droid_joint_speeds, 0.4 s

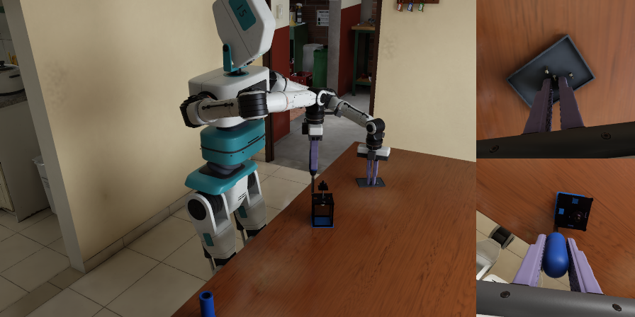R joints 107 15 -102 98 -75 81 51, 411 -15 992, -1 0 -100, 48 -88 0, 32. L joints 56 48 -68 74 70 -80 -60, 516 356 775, 0 0 -100, 99 12 0, 11. Torso joints 385. Base. Camera 1050 -1384 1700, -53 74 -41, 82 56 -5

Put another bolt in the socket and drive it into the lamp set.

[0.00, 0.00, 0.00, 0.00, 0.00, 0.00, 0.00, 0.83, 0.01, 0.00, 0.00, -0.01, 0.01, -0.01, -0.01, 1.00, 0.000, 0.000, 0.000, 0.000]
